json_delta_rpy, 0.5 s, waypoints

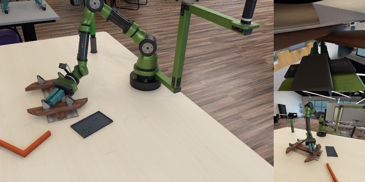R 495 51 64, 80 55 -23, -57 82 -3, 13. Camera 602 977 674, -42 -74 -54, -88 47 3

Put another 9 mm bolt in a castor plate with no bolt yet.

{"arm": {"position": {"x": -16.1, "y": -2.7, "z": 37.9}, "rotation": {"roll": -7.4, "pitch": -1.4, "yaw": 2.9}}}
